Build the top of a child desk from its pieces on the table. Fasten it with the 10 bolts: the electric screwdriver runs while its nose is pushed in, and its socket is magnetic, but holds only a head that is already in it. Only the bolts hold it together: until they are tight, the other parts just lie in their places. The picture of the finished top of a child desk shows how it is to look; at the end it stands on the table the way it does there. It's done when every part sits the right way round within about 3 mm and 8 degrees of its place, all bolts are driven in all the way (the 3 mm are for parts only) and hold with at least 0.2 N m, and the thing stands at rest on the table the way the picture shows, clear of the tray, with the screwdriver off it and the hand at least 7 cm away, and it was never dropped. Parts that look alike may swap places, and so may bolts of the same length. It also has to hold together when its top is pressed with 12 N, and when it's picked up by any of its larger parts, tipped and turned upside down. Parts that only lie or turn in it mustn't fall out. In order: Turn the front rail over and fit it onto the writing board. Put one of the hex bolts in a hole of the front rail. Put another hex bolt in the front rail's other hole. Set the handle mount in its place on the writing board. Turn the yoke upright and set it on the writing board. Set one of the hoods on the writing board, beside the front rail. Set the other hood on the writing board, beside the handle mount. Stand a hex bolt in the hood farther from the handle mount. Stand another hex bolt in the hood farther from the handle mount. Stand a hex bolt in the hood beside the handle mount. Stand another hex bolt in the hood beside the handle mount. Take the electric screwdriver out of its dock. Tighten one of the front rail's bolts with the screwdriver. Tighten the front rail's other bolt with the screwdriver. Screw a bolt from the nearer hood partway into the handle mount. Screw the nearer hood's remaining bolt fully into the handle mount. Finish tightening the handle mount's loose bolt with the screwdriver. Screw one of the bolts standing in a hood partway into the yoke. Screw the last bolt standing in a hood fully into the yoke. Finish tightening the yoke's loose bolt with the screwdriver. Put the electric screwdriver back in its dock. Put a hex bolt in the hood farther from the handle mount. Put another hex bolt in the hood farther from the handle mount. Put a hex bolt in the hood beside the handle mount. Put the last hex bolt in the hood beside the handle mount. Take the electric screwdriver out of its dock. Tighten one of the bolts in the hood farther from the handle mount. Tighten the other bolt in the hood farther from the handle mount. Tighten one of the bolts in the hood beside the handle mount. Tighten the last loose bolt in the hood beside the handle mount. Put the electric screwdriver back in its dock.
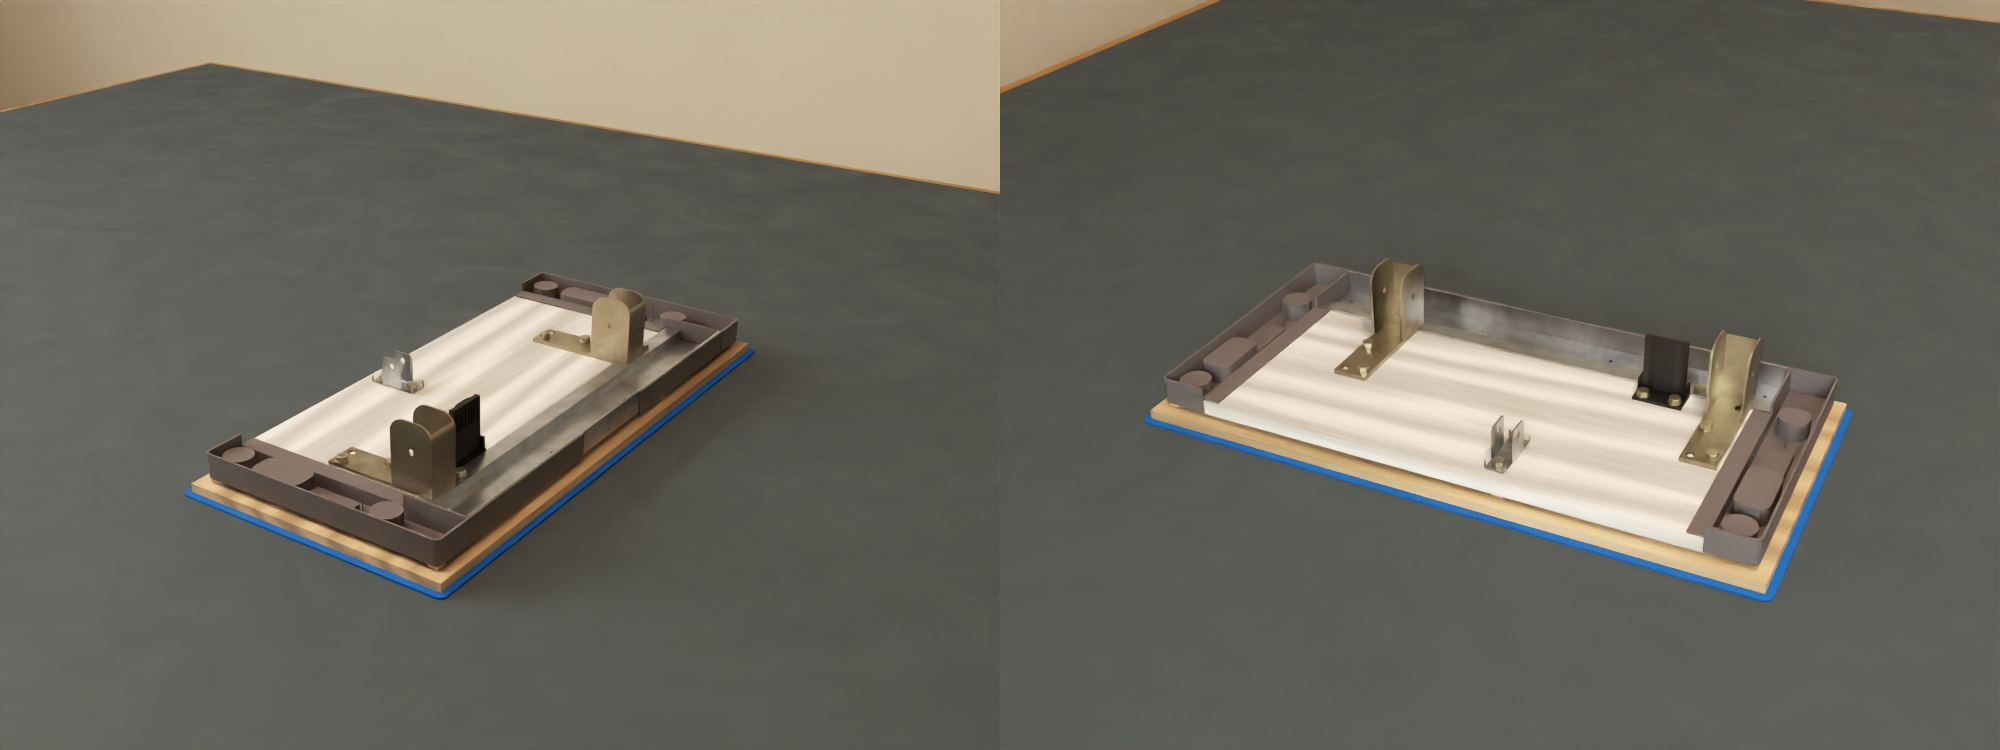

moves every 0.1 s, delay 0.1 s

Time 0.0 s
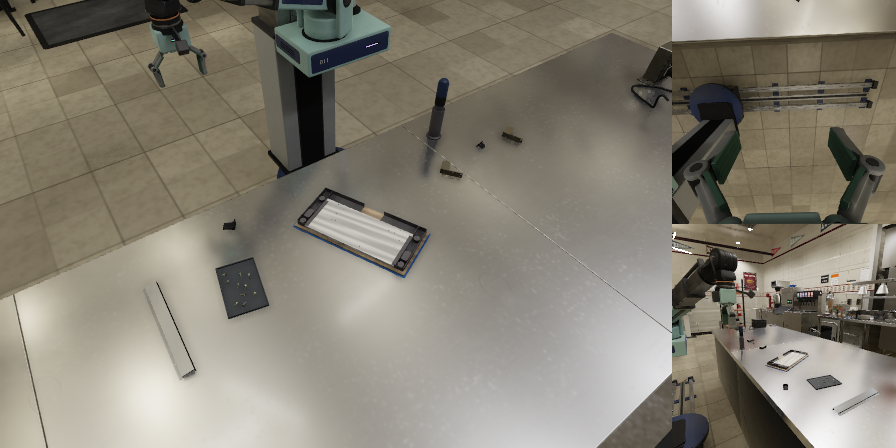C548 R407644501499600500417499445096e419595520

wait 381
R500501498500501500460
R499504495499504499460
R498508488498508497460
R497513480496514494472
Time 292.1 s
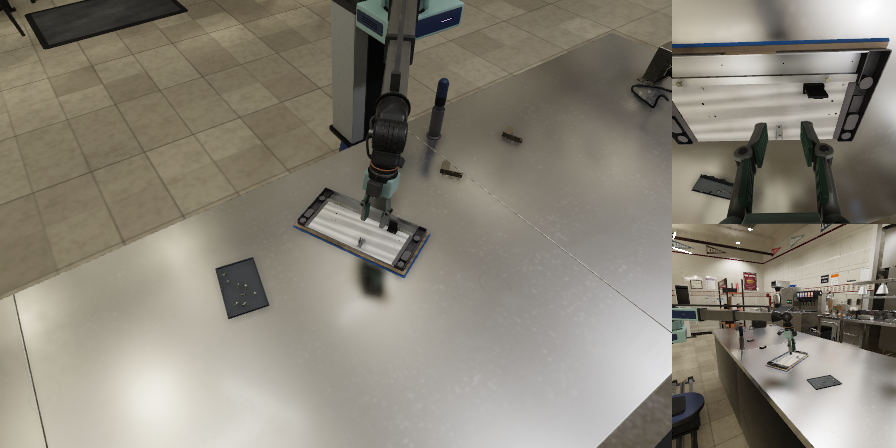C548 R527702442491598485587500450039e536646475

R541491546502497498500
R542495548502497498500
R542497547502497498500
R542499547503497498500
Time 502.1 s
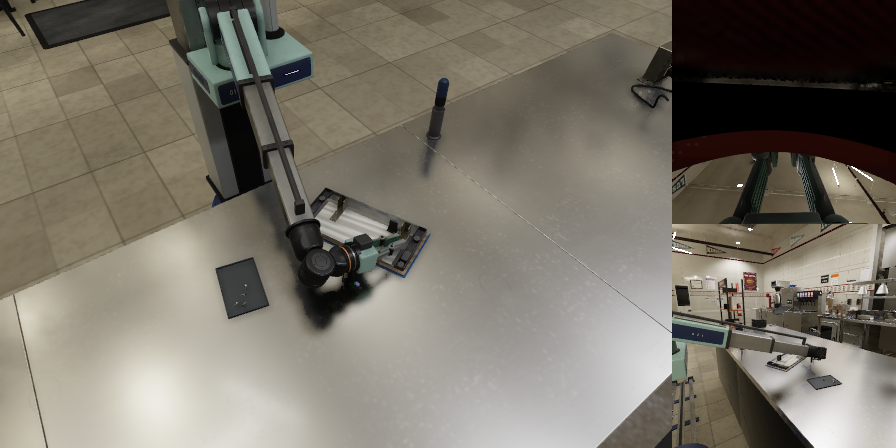C548 R537710424584521550447508585011e481692418

hold
hold
hold
hold
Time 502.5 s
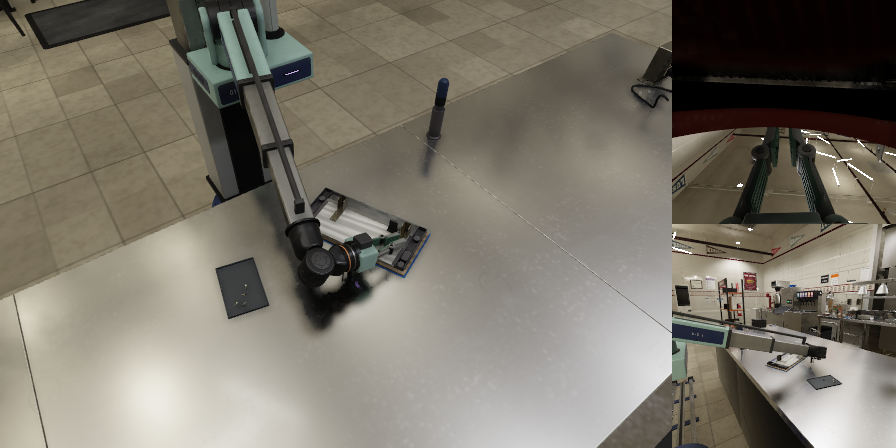C548 R537710424584521550447508585011e481691418

hold
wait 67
R500499500500500500539
R501495502499499500500
R502490506498499501500
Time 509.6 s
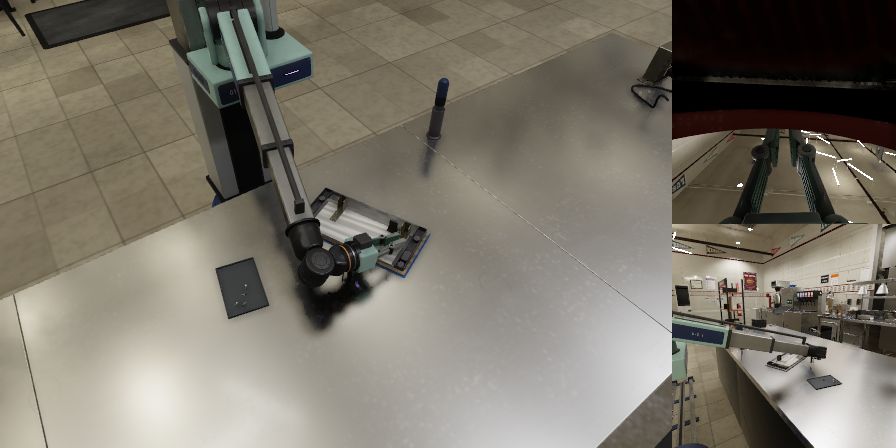C548 R537709424584521550447508584011e481691418

R504484513495497502500
R507479521494496504500
R511476531491493507500
R514477540490492509500
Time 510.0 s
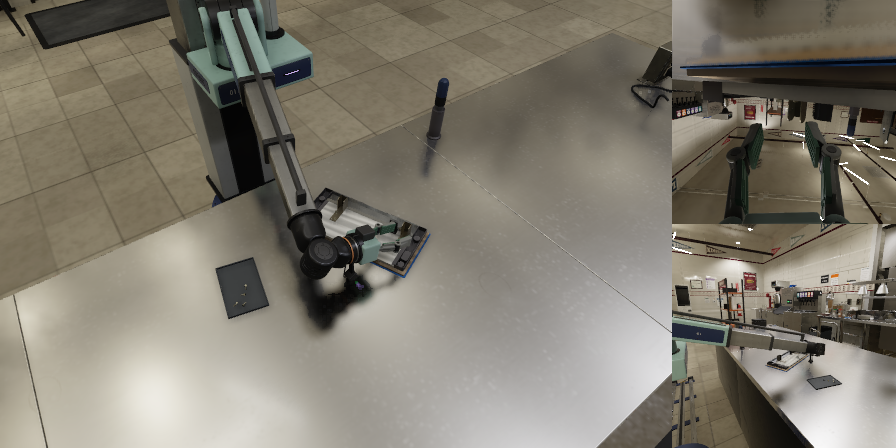C548 R539704428581526552444511582050e485682423

R518481550489489511500
R519486556488488513500
R521489560487486514500
R521491562487486514500
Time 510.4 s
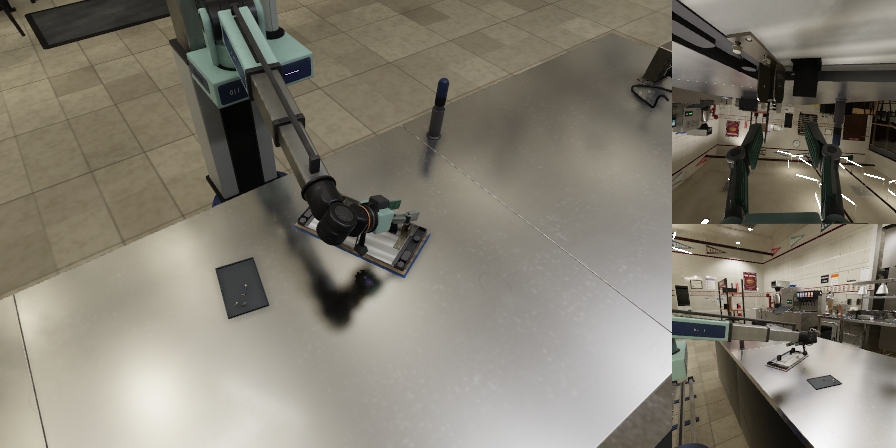C548 R545698445570544557433513573050e496668438

R521489562486485513500
R521486561485485513500
R521482561484485512500
R521480560484485511500
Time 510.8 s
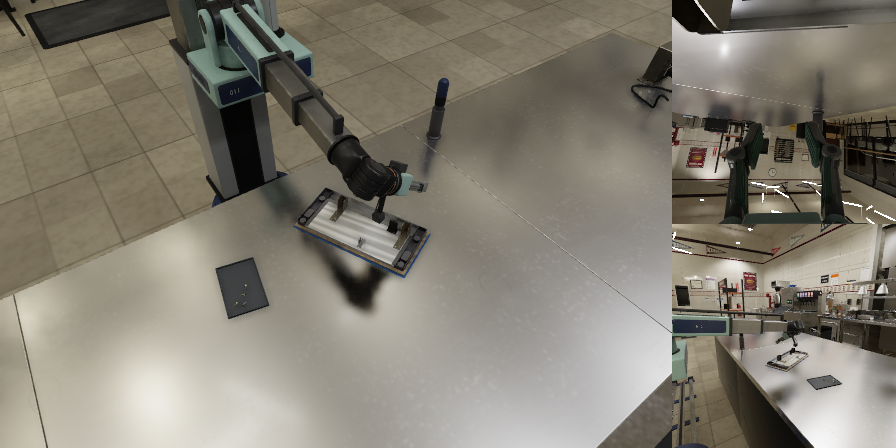C548 R552694466551563558419512558050e511654457

R521479560484485510500
R521478560483485510500
R521477560483485509500
R522477560483485509500
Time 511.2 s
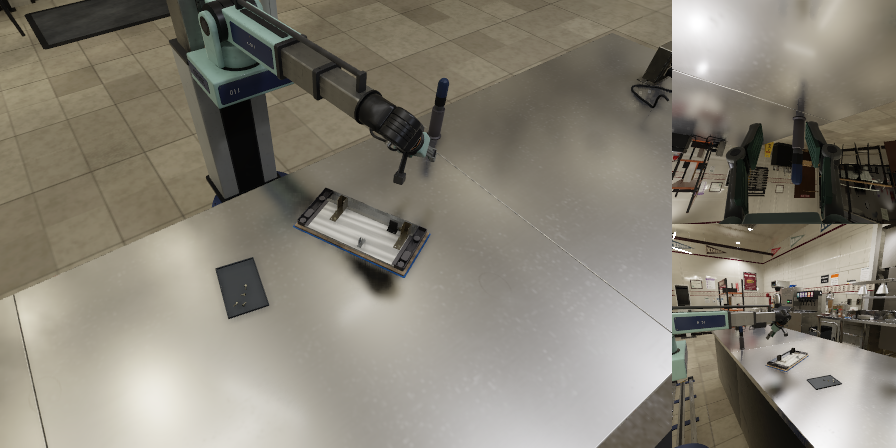C548 R559687486533579551409512540050e525640479

R522476559483485508500
R522477559482485507500
R521477559482485506500
R521477558482485506500
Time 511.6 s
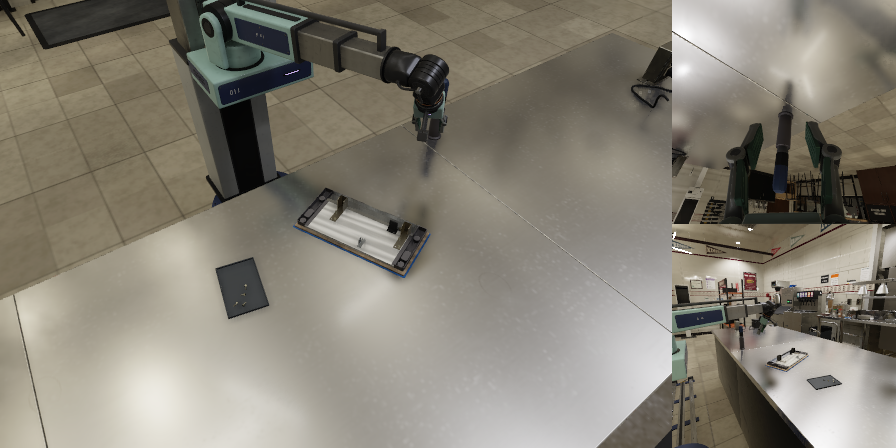C548 R567678509515592535402509519050e538628504

R521477558482486506500
R521478558482486505500
R520478557483486504500
R519479554484487504500
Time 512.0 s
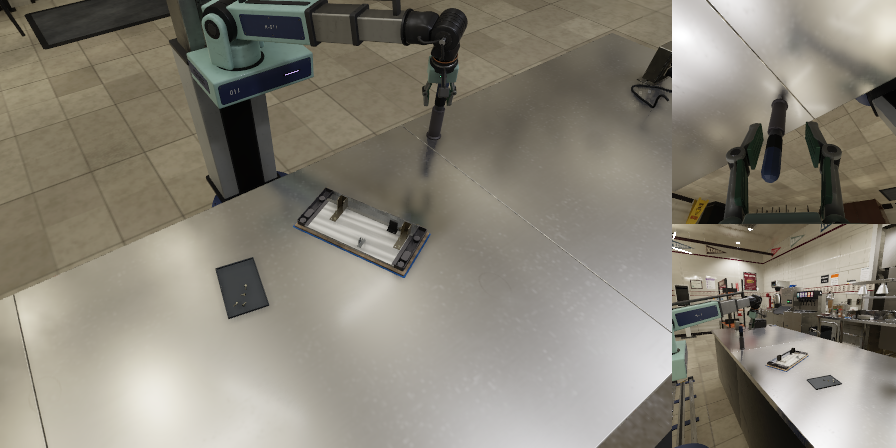C548 R574670529505599517400505501050e549619530

R517481546486489503500
R514485538488491502500
R510489527492493501500
R507493519495495501500
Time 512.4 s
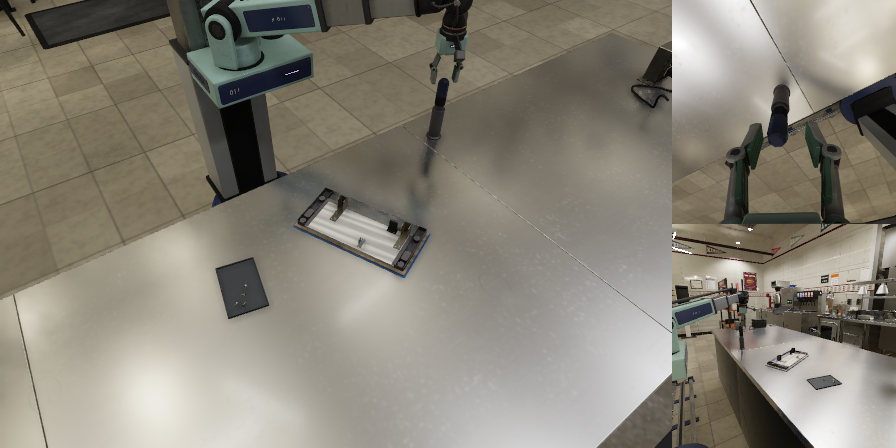C548 R579664543501600502401501489050e555613549

R504496510
hold
hold
R500500501500500500500
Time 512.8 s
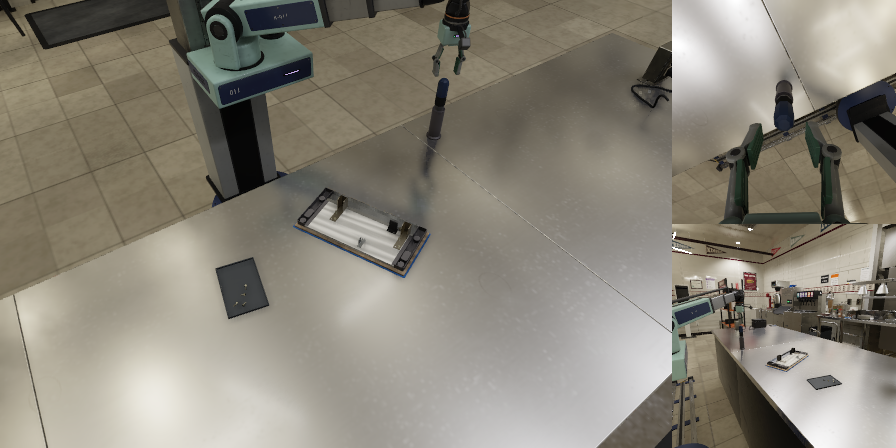C548 R580663545500600500401500487050e556612552

hold
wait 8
R501501500500500500496
R501505500
R500512500500500500492
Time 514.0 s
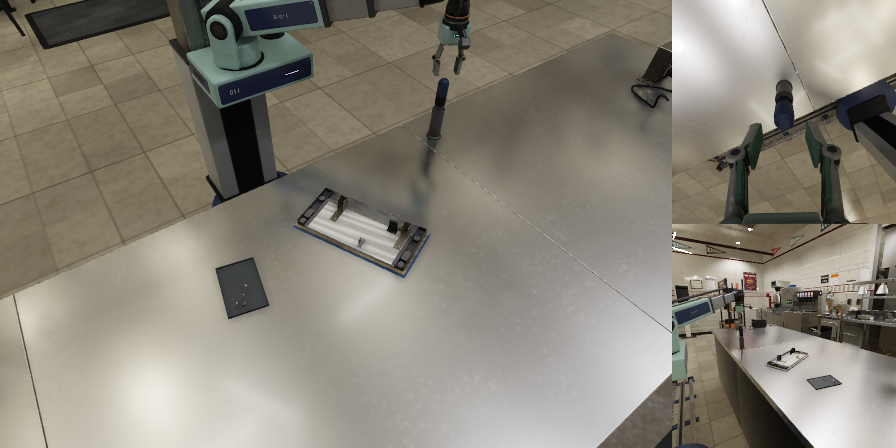C548 R580664545500600500401500487048e556613552

R500521501
R499529501500499500500
R500534501
R500536501
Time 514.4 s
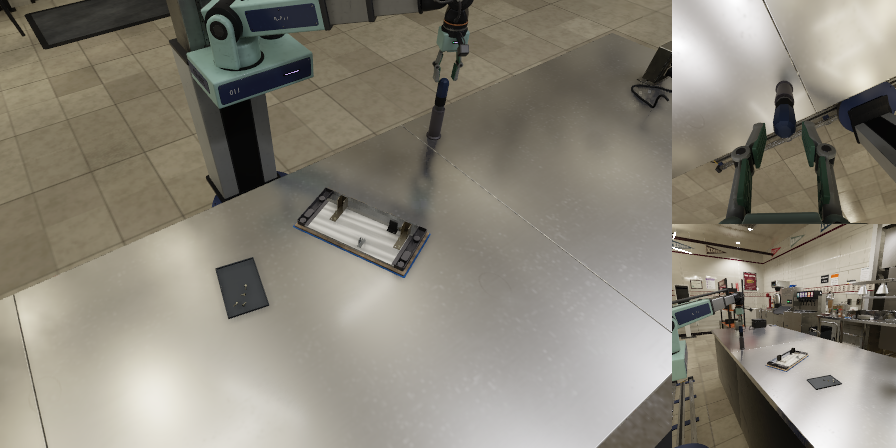C548 R580672546500600500401500486042e556620552

R500535501
R500532500
R500525500
R500517500
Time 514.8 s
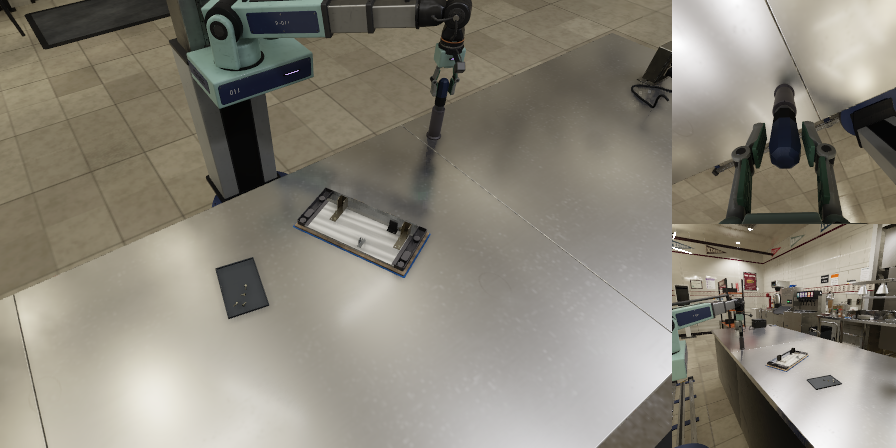C548 R580682546500600500401500486042e556629552

hold
R500503500
hold
R500500500500500500460
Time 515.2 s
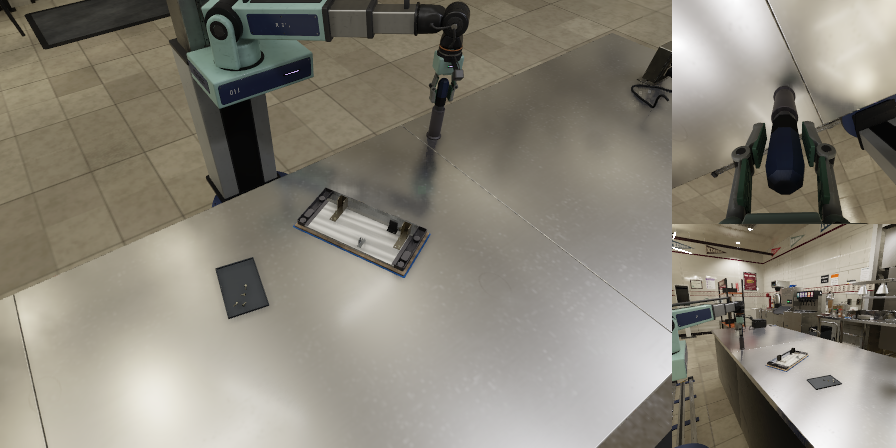C548 R580686546500600500401500486042e556631552

R500500500500500500460
R500500500500500500460
hold
hold
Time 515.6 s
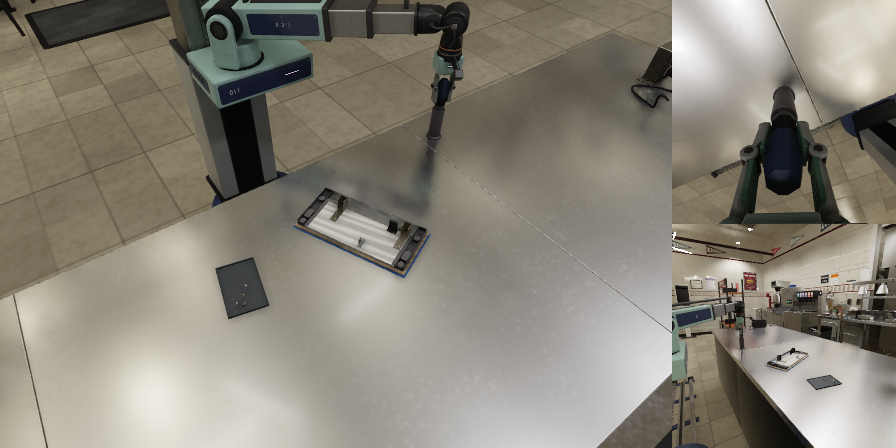C548 R580685546500600500401500486030e556631552

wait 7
R501498500
R501495500
R500488500
R500480500
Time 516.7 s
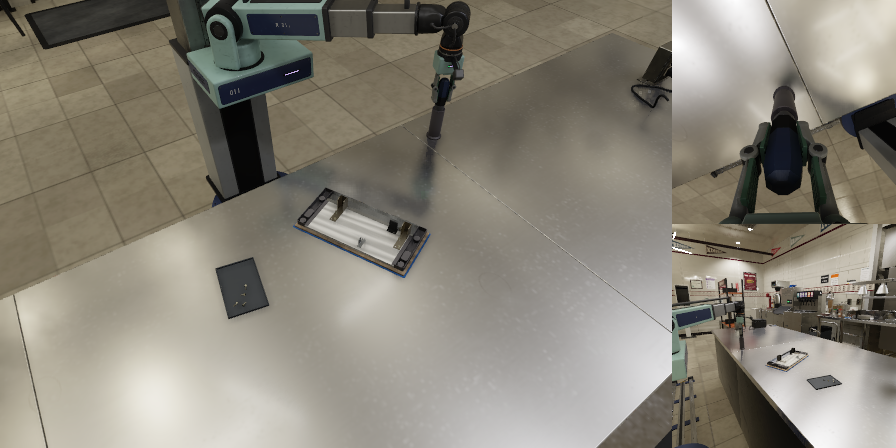C548 R581684546500600500401500486030e556630552

R499470500
R499462500
R500456500
R500452500
